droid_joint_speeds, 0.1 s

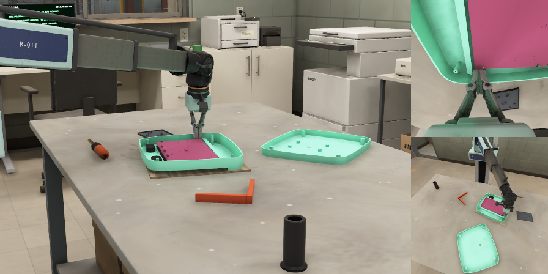R joints -30 81 194 194 5 -75 -50, 779 446 44, 3 14 -99, -98 20 0, 0. Torso joints 675. Base. Camera 56 -1239 473, 40 89 -23, 91 -41 -1

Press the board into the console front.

[0.00, -0.01, 0.001, 0.001, 0.00, 0.01, 0.00, 1.00, 0.000, 0.000, 0.000, 0.00]
